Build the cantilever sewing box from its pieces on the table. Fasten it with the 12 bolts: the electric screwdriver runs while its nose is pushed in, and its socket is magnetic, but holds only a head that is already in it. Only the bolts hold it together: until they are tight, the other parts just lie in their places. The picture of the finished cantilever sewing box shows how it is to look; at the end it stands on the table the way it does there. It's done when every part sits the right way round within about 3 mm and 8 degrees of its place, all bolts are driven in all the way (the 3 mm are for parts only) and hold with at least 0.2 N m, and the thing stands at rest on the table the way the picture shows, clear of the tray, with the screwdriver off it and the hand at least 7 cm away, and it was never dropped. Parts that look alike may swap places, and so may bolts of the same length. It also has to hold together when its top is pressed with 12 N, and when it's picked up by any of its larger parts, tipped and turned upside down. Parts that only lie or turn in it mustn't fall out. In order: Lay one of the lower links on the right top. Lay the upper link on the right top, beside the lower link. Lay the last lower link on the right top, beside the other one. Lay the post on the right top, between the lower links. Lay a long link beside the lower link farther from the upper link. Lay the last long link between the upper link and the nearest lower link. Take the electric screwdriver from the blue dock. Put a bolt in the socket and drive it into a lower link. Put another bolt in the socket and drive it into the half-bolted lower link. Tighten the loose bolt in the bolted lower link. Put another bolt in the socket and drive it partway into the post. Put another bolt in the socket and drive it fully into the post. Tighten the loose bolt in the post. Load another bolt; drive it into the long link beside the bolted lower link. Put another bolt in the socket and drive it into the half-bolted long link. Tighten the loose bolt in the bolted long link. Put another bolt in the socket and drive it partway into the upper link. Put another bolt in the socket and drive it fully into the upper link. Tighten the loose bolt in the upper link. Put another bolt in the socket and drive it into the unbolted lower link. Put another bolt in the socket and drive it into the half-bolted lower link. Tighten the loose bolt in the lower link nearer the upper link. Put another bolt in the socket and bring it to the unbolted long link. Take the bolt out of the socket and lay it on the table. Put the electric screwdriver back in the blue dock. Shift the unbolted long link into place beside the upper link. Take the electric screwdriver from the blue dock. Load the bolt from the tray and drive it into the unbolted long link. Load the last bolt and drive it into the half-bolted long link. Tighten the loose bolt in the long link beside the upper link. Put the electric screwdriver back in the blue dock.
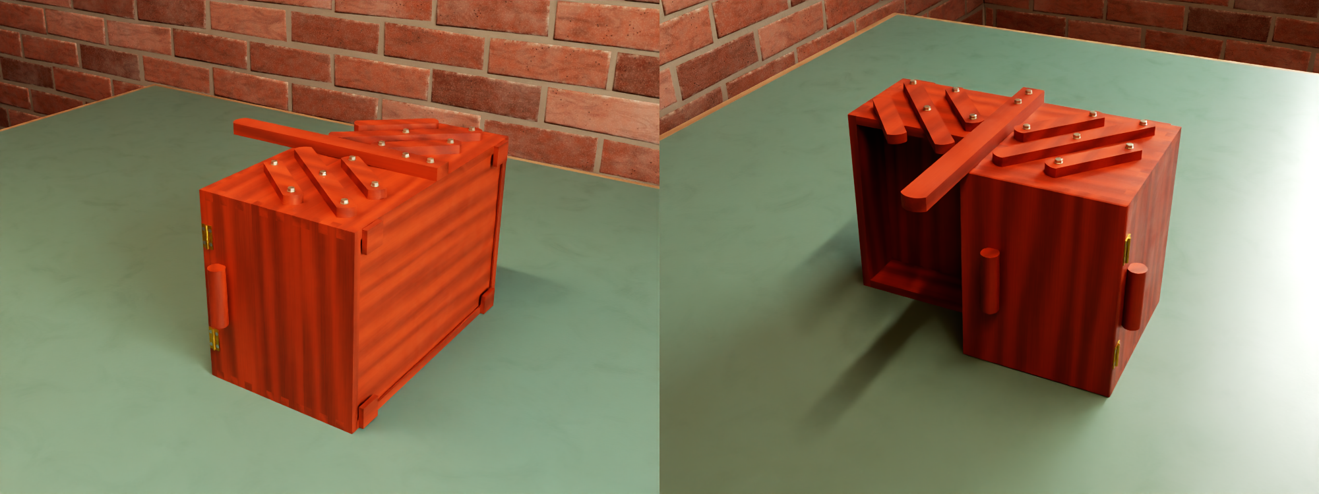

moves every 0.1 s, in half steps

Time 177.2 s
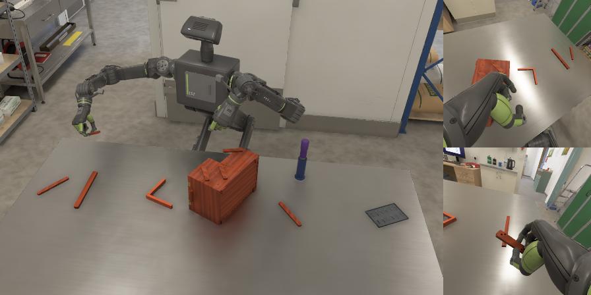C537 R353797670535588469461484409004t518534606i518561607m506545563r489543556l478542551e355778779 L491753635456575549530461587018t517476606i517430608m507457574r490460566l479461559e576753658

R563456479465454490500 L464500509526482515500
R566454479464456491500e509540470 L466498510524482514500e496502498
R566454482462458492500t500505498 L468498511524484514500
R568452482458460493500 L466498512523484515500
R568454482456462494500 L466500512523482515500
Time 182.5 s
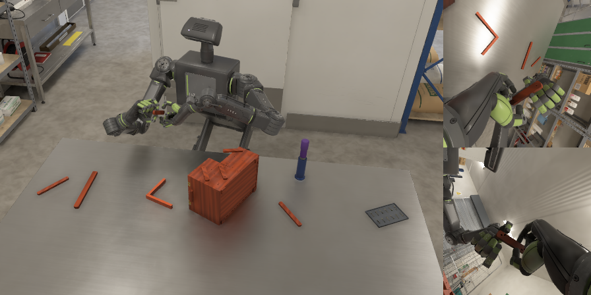C537 R436747642592501460520413545004t518534606i518561607m506545563r489543556l478542551e401804709 L436752652410501543520413544018t517476606i517430608m507457574r490460566l479461559e554760647

L497498505
hold
Lt500499500i500501500
hold
Lt500497500i500504499m500500498r500500499l500500499
Lt500494499i501506498m500500497r500500497l501500497
Lt500494499i501506498m500500497
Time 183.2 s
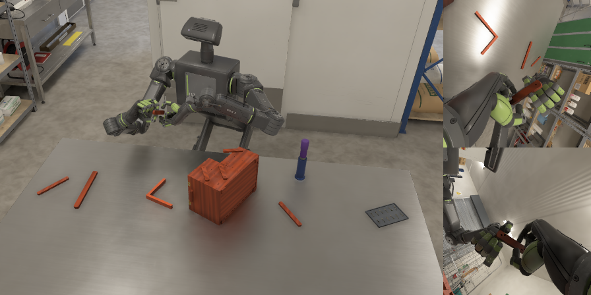C537 R437747642592501460520413545004t518534606i518561607m506545563r489543556l478542551e401804709 L436752652410501543520413544014t517474606i517433607m507457573r490460565l479461558e554760647

Lt500495498i501505498m500500497r500500497
Lt500496499i500503499m500500497r500500497l501500498
Li500503500m500500497l500500498
Lt500498500m500500497r500500497l500500498
Lt500498500i500502500m500500497r500499497l500500498
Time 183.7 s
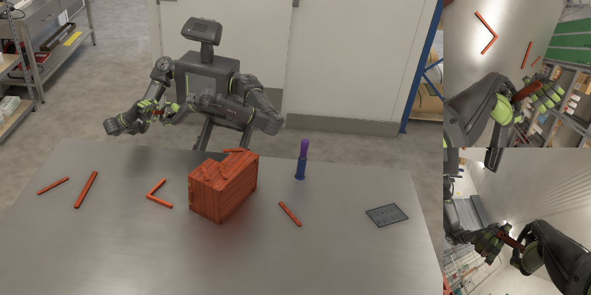C537 R437747642592501460520413545004t518534606i518561607m506545563r489543556l478542551e401804709 L436752652410501543520413544005t517468605i518438606m507457568r490460561l479461555e554760647

Lt501496499i501504499m500500497l500499498
Lt501495499i501505499m500500497r500499497l500499498
hold
Lt501495498m500499498r500499498l500499499
Lt501494498i501505498l500499499
Lr500499499
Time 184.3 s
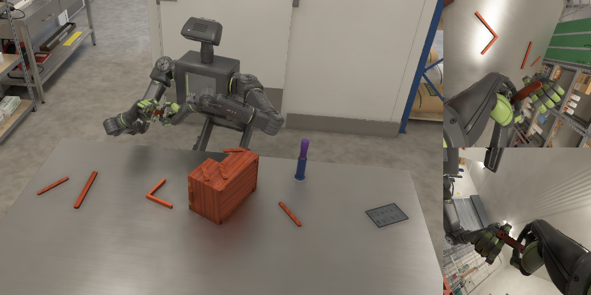C537 R436747642592501460520413545004t518534606i518561607m506545563r489543556l478542551e401804709 L436752652410501543520413544004t518467606i518439607m507456564r490458557l479459552e554760647

Lm500499499r500499499l500499499
Li500506498
hold
hold
Li501506497
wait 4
Rt500504499i501495498
Rt500502499i500498499
Rt500499500i500501500
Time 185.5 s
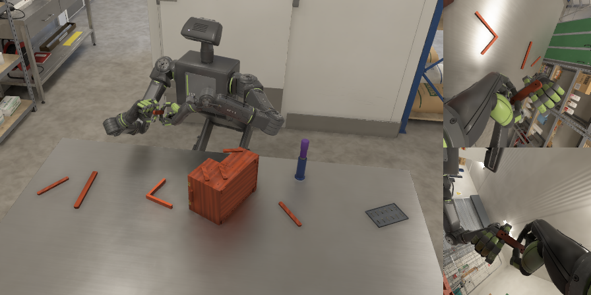C537 R436747642592501460520413545004t518534606i518561607m506545563r489543556l478542551e401804709 L436752652410501543520413544005t518467606i518439607m507455563r490458556l478458551e554760647

Rt500497501i500503500
Rt500495501i500505500
Rt500495501
Rm500499502r500499501l500499501 Lt500494497
Rt500498499m500499505r500498504l500500503
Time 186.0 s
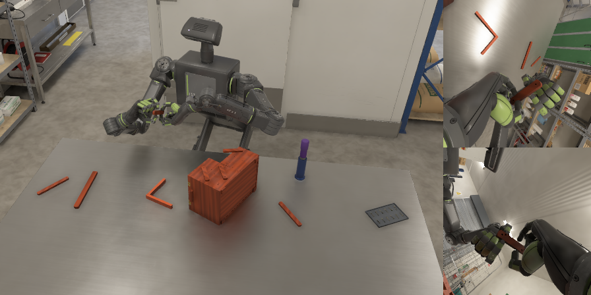C537 R437747642592501460520413545013t518528607i518566607m506545563r490543556l478542551e401804709 L436752652410501543520413544005t518467606i518439607m507455563r490458556l478458551e554760647

Rt499497499i499503500m500498507r500499503l500499504
R494498505t499496499i499504500m500499507r500499507l501498506 Lt500494498
R486496509m500500506
R473496514l500499502
R464496519r500500502l500500502
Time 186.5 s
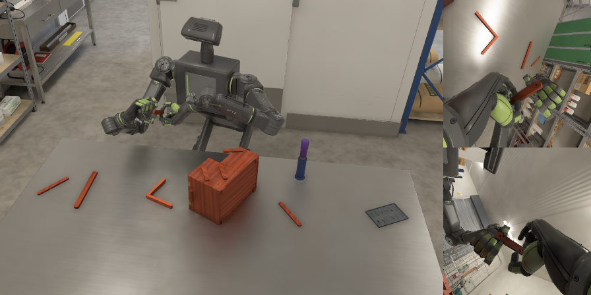C537 R435747643592501460520413545018t517524606i517570607m506543572r490541564l479539558e400804710 L436752652410501543520413544005t517467606i518439607m507455563r490458556l478458551e554760647

R455496521m500500501r500500502
R454496523m500500501
R460496518
R472498513
R486498509
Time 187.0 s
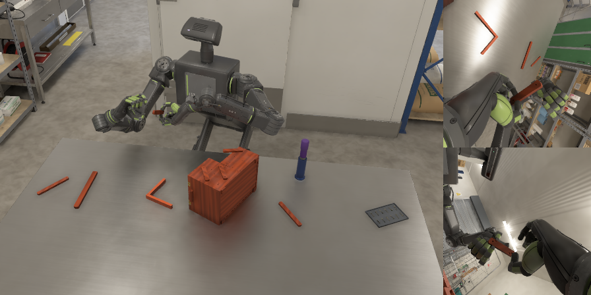C537 R424746648591501460520413545019t517523606i517570607m506543574r490541566l478540559e395804712 L436752652410501543520413544005t517467606i518439607m507455563r490458556l478458551e554760647

hold
hold
Rl501499500
hold
hold
hold
hold
hold
hold
Lt500495498
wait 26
R497498503 L501498502
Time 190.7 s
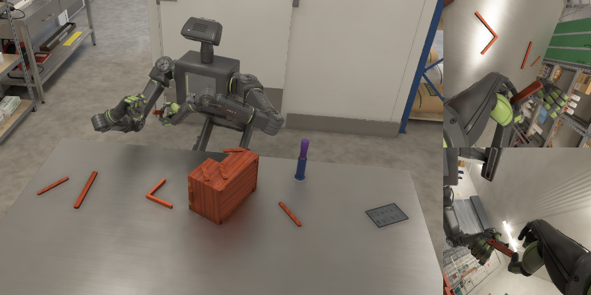C537 R422747648592501460520413545019t517523606i517570607m506543574r490541566l479539559e395804712 L436752652410501543520413544004t517467606i518439607m507455563r490458556l478458551e554760647

R484498508 L513500497496502495500
R467498517 L528504490491504489500
R450498528506506501500e466502525 L544506481485506482500
R440498537514512504500 L558510476480508475500
R440498544526522507500 L570512471476512471500
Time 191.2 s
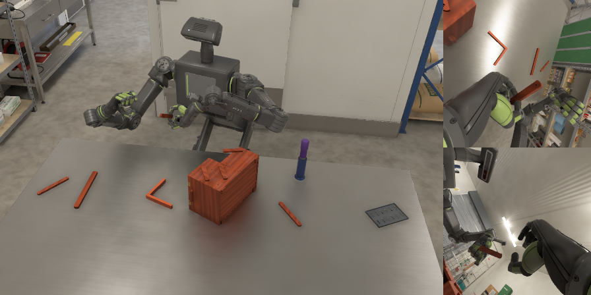C537 R411747654589506454525411537019t517523606i517570607m506543574r490541566l479539559e388804718 L447755647414520547510417554004t517467606i518439607m507455563r490458556l478458551e559758649

R449498548537530511500 L578514469473512468500
R457500546543536511500 L583514465471512465500
R465500542542536510500 L583516465471514465500
R467502538542534510500e435484600 L583516465471514465500
R468502537543534511500 L583516462471512465500
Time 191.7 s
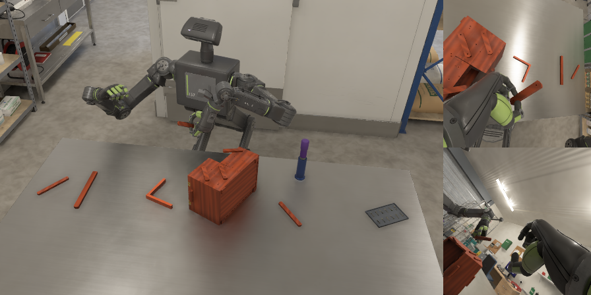C537 R399749665568536436538408490019t517523606i517570607m506543574r490541566l479539559e371806743 L470761637432558545494434575004t517467606i518440607m507455563r490458556l478458551e567753652

R467500538543536511500 L582518464471512465500
R467500538543536511500 L583518465471514465500e526484515
R470500535543534511500 L580518468471514465500
R470500535543536511500 L581518467471512465500i501506497
R468502534543536511500 L580522468471512465500t501495498
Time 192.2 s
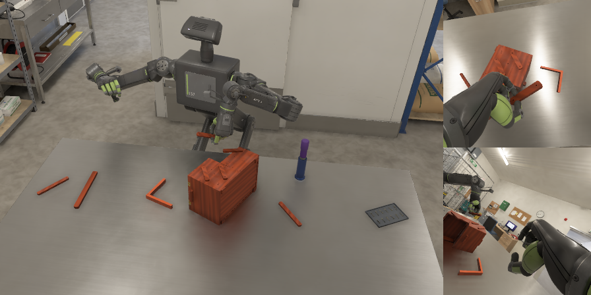C537 R389751674541568439535426442019t517523606i517570607m506543574r490541566l479539559e357787770 L493768627461586532486460591004t517467606i518440607m507455563r490458556l478458551e574750657

R470500533543534511500 L578520469471512465500
R470498533543534511500 L580520468471512465500
R469500531543536511500e489434522 L583520468471514465500
R469502531543536511500 L581522469472514466500e537506529
R467502530543536511500e493474469 L577524470473512468500
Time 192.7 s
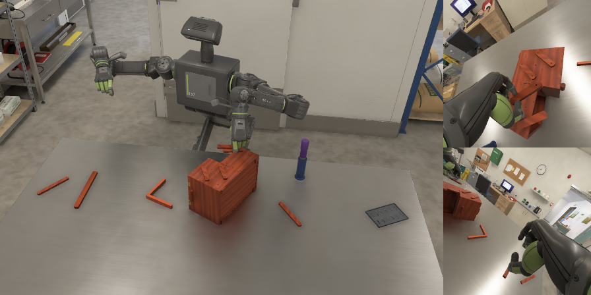C537 R379752684517591462516460410019t517523606i517570607m506543574r490541566l479539559e353767780 L516774617494599510490490599004t517467606i518440607m507455563r490458556l478458551e582752663

R467500530541536512500 L561528476478510474500
R466506528543534511500 L541536484485506482500
R469502525539530509500 L521532493
R474504522533526509500 L506526501
R481504518528520508500 L500520500500500500500
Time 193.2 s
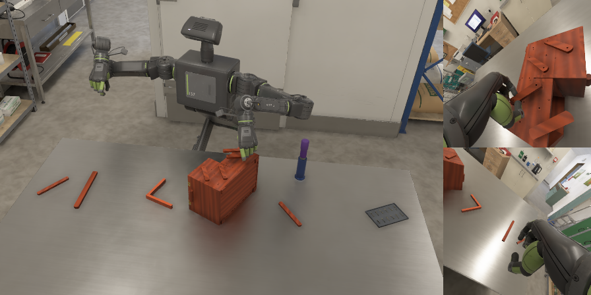C537 R370754691502600493490494401019t517523606i517570607m506544574r490541566l479539559e352762768 L524783614505600500493500600004t517467606i518440607m507455563r490458556l478458551e588755668

R486502514519514505500 L498514501
R494500508510508502500
hold
L501498502
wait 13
Lt500495498
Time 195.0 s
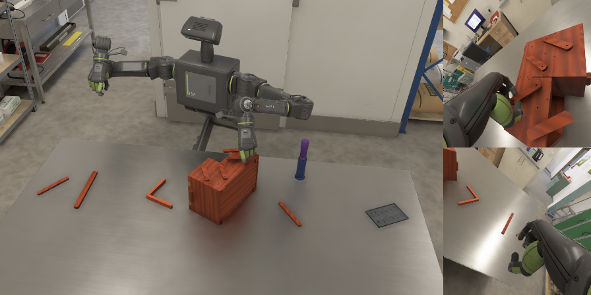C537 R369754693500600500485500401019t517523606i517570607m506544574r490541566l479539559e352761765 L524784614505600500493500600004t517467606i518440607m507455563r490458556l478458551e588755668

hold
hold
hold
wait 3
L500500500499498498500
L500502500499496496500
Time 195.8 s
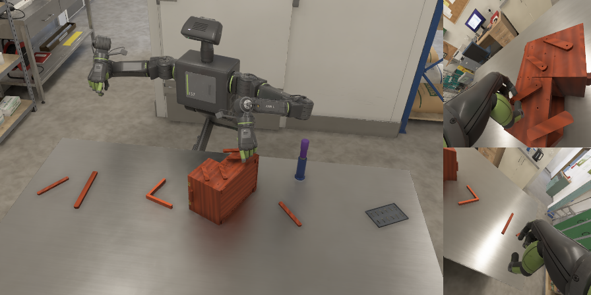C537 R369754693500600500485500401019t517523606i517570607m506544574r490541566l479539559e352761765 L524784614505600500493500600004t517467606i518440607m507455563r490458556l478458551e588755668

L498504501501496494500
L498506501501496494500
L500508500501496494500
L500508500
L501506502
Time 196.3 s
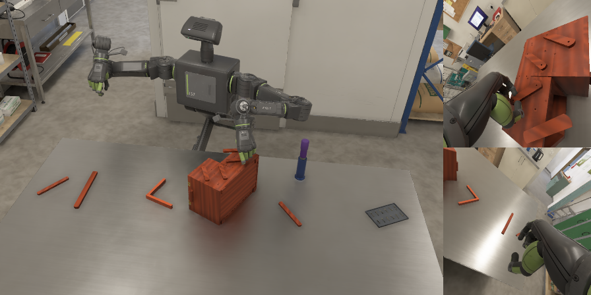C537 R369754693500600500485500401019t517523606i517570607m506544574r490541566l479539559e352761765 L524787613510600501490500599004t517467606i518440607m507455563r490458556l478458551e586755666

L501506502
hold
L501502502
L501502502
L501498502
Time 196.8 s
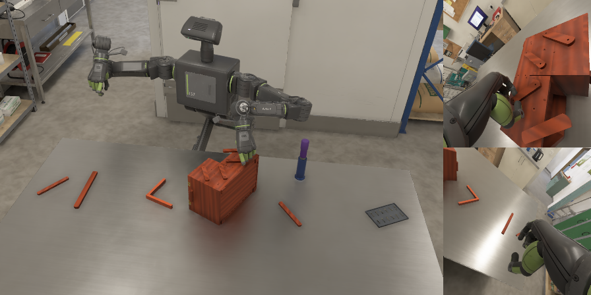C537 R369754693500600500485500401019t517523606i517570607m506544574r490541566l479539559e352761765 L524788614510600501490500599004t517467606i518440607m507455563r490458556l478458551e586756666

hold
hold
hold
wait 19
Lt501497499i501503499
Lt500499500i500501500
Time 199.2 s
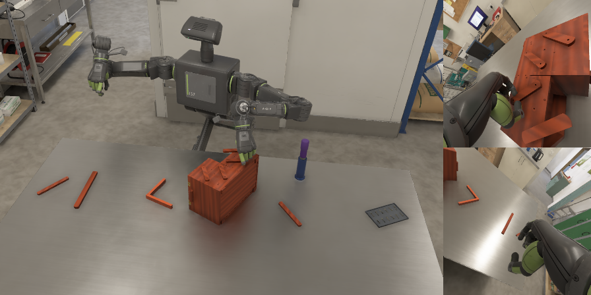C537 R369754693500600500485500401019t517523606i517570607m506544574r490541566l479539559e352761765 L524788614510600501490500599005t517467606i518440607m507455563r490458556l478458551e586756666

Lt500502500i500498500
Lt500504501i500497500
hold
Lt500502500i500498500
Li499499500m500501504r500501504l500501503
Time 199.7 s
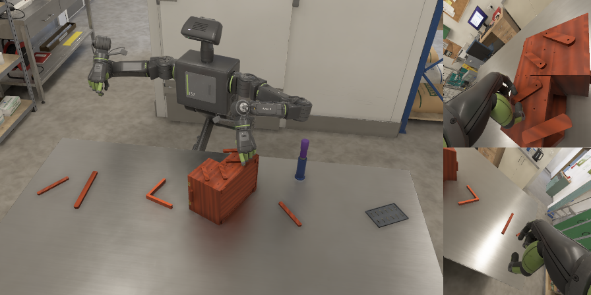C537 R369754693500600500485500401019t517523606i517570607m506544574r490541566l479539559e352761765 L524788613510600501490500599010t517471607i518437607m507455563r490457556l478458551e586756666

Li499499500m500501506r500501505l500501504
Lt500503500i499497501r500501506l500501504
Lm500500506r500501505l500501505
Lt500502500i500497500m500500506r500501505l500501504
Ll500501504
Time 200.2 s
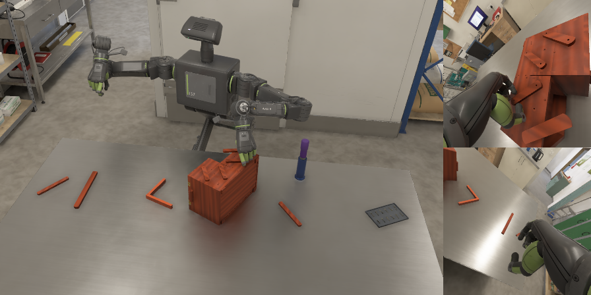C537 R369754693500600500485500401019t517523606i517570607m506544574r490541566l479539559e352761765 L524788614510600501490500599014t517474607i517434608m507456571r490459564l478460557e586756666

hold
hold
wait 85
L501494502
L500488503
L500482503
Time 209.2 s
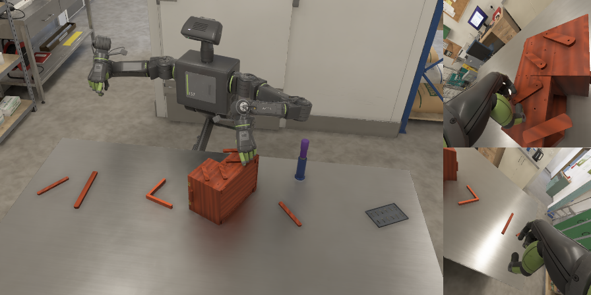C537 R369754693500600500485500401019t517523606i517570607m506544574r490541566l479539559e352761765 L524787614510600501490500599014t517474607i518433607m507456574r490460566l478461559e586756666

L501472502t500502500i500498500
L501446502
L499422506500504500500t499503500i499497500
L498414517500522503500
L496422527501538504500t500501500
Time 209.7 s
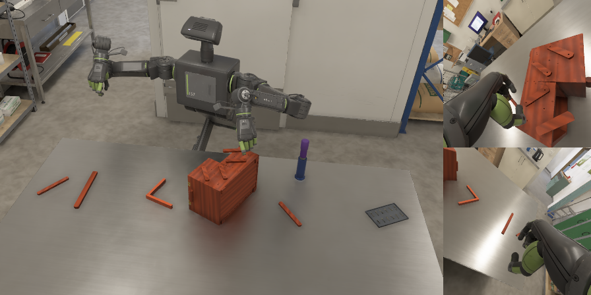C537 R369754693500600500485500401019t517523606i517570607m506544574r490541566l479539559e352761765 L523774614510600500493500600018t517476607i517430608m507456574r490460566l478461559e585752665

L496438532502546506500
L494452534502550509500
L494460534502552509500
L494464531502550506500
L495470528502546506500
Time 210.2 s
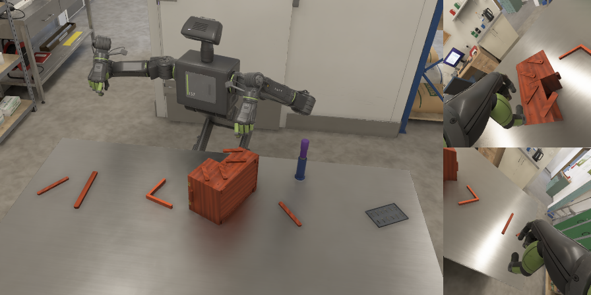C537 R369754693500600500485500401019t517523606i517570607m506544574r490541566l479539559e352761765 L522759623503600499537500593019t517477607i517429608m507456574r490460566l478461559e590751670

L495474525502540506500
L495480519501528504500
L497486513500518503500
L499492506501510502500
hold
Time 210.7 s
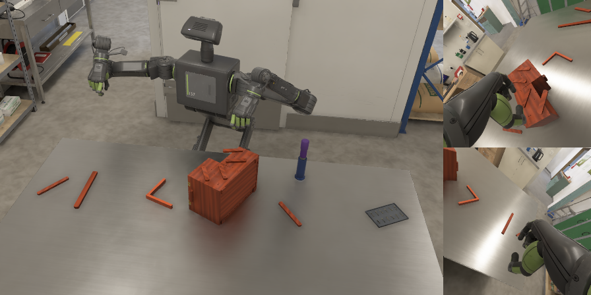C537 R369754693500600500485500401019t517523606i517570607m506544574r490541566l479539559e352761765 L520754628500600499561501579019t517477607i517429608m507456574r490460566l478461559e591751671

hold
hold
hold
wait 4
B500494506
B500484516
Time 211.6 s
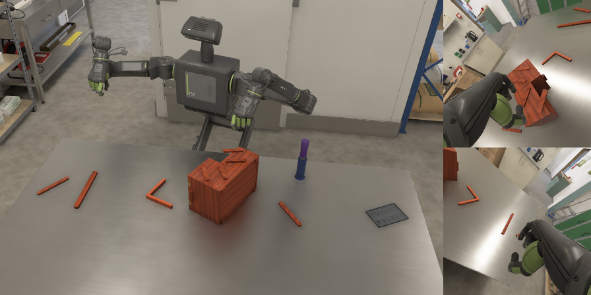C537 R369754692500600500486500401019t517523606i517570607m506544574r490541566l479539559e351761765 L521755628499600500561500579019t517477607i517429608m507456574r490460566l478461559e591751672

B501473528
B502463539
B502454549
B502447556
B503442561
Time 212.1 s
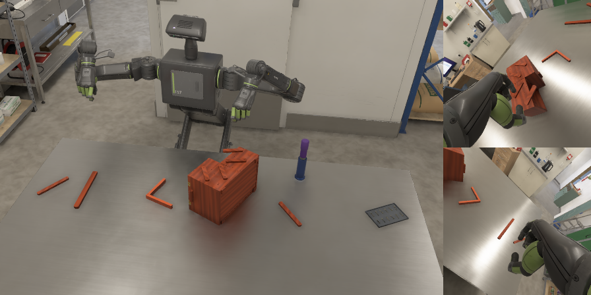C537 R360754682500600500501500400019t517523606i517570607m506544574r490541566l479539559e331761751 L519754642500600500549500587019t517477607i517429608m507456574r490460566l478461559e582751696

B504439565
B504436568
B504438565
B504439563
B503445558
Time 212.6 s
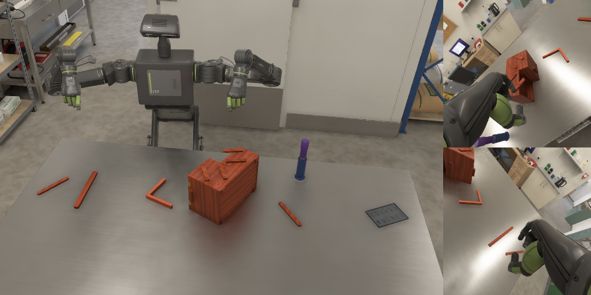C537 R347754661501600500528500404019t517523606i517570607m506544574r490541566l479539559e305761723 L512754665500600500524500597019t517477607i517429608m507456574r490460566l478461559e562751731

B503451553
B502459544
B501469533
B500480521
B500491510
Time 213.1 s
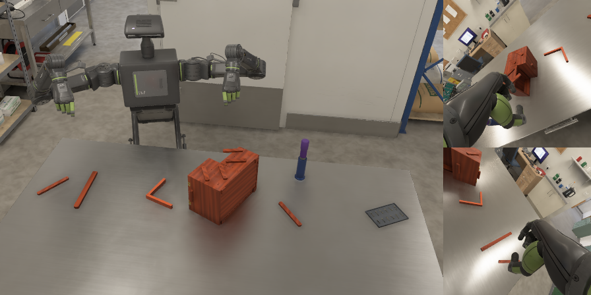C537 R344755650501600500540500408019t517523606i517570607m506544574r490541566l479539559e293761702 L507754675500600500511500599019t517477607i517429608m507456574r490460566l478461559e545751750

hold
hold
hold
hold
hold
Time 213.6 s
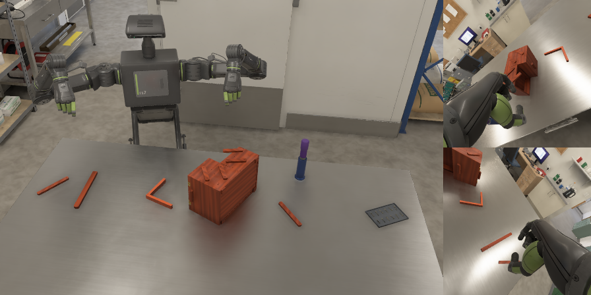C537 R345754650500600500540500408019t517523606i517570607m506544574r490541566l479539559e292761702 L508754675500600500511500599019t517477607i517429608m507456574r490460566l478461559e545751750

hold
hold
hold
hold
hold
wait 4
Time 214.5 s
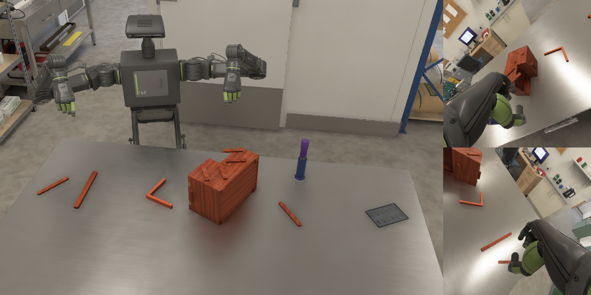C537 R345754650500600500540500408019t517523606i517570607m506544574r490541566l479539559e292761702 L508754675500600500511500599019t517477607i517429608m507456574r490460566l478461559e545751750

R500504497500498500500
R501514492500492500500
R503530482500486500500
R504548471500478500500
R505564459500472500500
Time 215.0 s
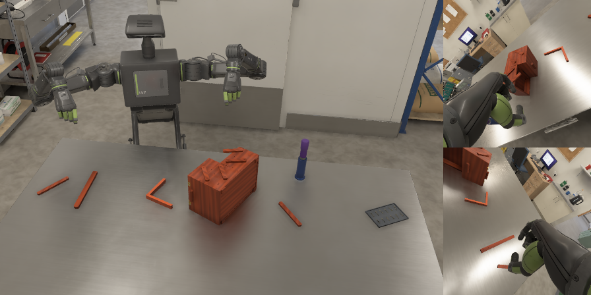C537 R346763645500600500552500414019t517523606i517570607m506544574r490541566l479539559e292764703 L508754675500600500511500599019t517477607i517429608m507456574r490460566l478461559e545751750

R507574452500466500500
R509580448499462498500t500499500i500501500
R509584445499462498500
R509584445498462501500
R508584444498462501500
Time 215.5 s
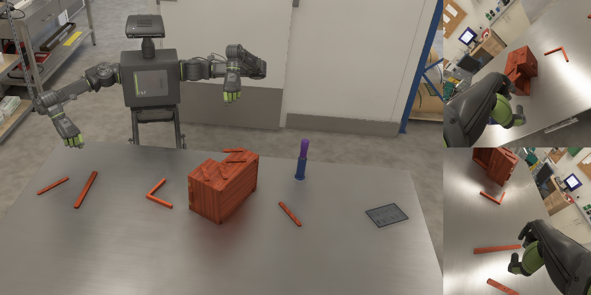C537 R348785630500600501578500438020t517522606i517571607m506544574r490541566l479539559e295773700 L508754675500600500511500599019t517477607i517429608m507456574r490460566l478461559e545751750

R508584444497462500500
R511584444497462500500
R511584444498460501500
R511582444498460501500
R511582447498462501500
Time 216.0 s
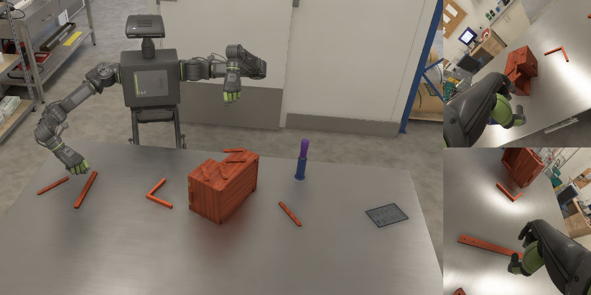C537 R351809614500600500595500470020t517522606i517571607m506544574r490541566l479539559e309781688 L508754675500600500511500599019t517477607i517429608m507456574r490460566l478461559e545751750

R507580452498466501500
R505576465497470500500t500499500
R503562485497482500500
R500546503498492501500
R499532511
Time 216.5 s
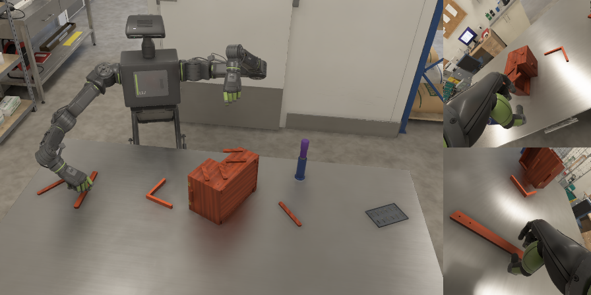C537 R352826609500600500599500488021t517521606i517571607m506544574r490541566l479539559e321784681 L508754675500600500511500599019t517477607i517429608m507456574r490460566l478461559e545751750

R500518510
R498506504
hold
hold
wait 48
R500498503
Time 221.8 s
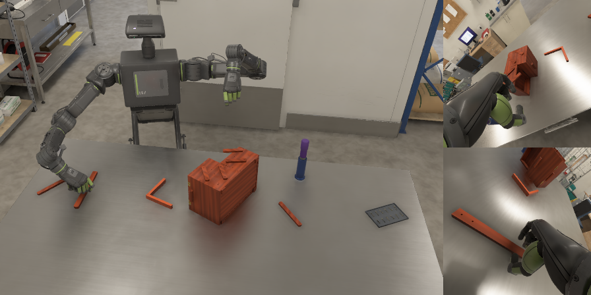C537 R352828609500600500599500488021t517521606i517571607m506544574r490541566l479539559e320786682 L508754675500600500511500599019t517477607i517429608m507456574r490460566l478461559e545751750

R501498504
R501500507
R501502507
R501502507
R502502509
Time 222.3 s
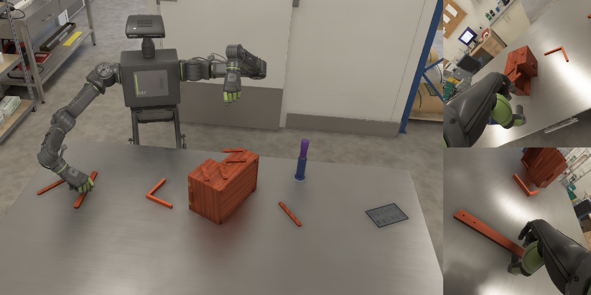C537 R352829611500600500599500488021t517521606i517571607m506544574r490541566l479539559e319787683 L508754675500600500511500599019t517477607i517429608m507456574r490460566l478461559e545751750

R500504510
R500506510
R500504510
R500504510
R500504510
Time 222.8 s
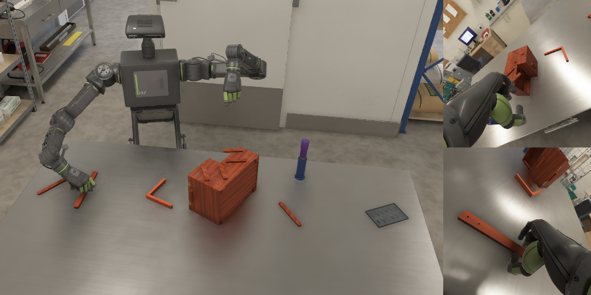C537 R353830613500600500599500488021t517521606i517571607m506544574r490541566l479539559e317789685 L508754675500600500511500599019t517477607i517429608m507456574r490460566l478461559e545751750

R500504510
R502504509
R502506509
R501508507e494500505
R500508503
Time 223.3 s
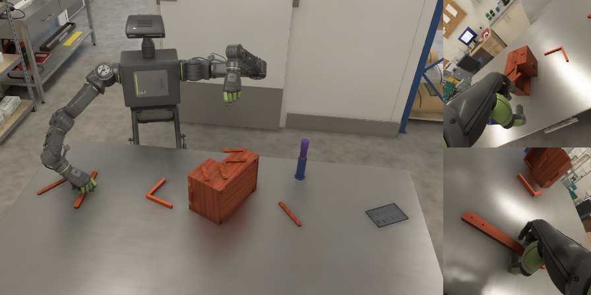C537 R353833615500600500599500488021t517521606i517571607m506544574r490541566l479539559e316790687 L508754675500600500511500599019t517477607i517429608m507456574r490460566l478461559e545751750

R498506501
R500506503
R500506503
R500504500
R500504500
